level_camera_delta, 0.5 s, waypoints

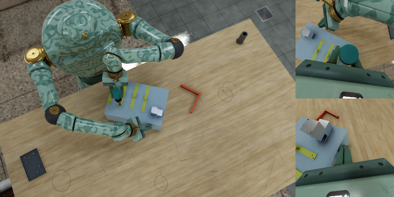R 3 1256 264, 67 71 24, 34 0 -94, 2. L -145 1090 382, -1 88 -48, -100 -3 -2, 33. Base. Camera 1384, 0 95 32, 100 0 0

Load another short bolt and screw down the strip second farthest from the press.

R500501499500500500498 L504507499501500503468 B500500500
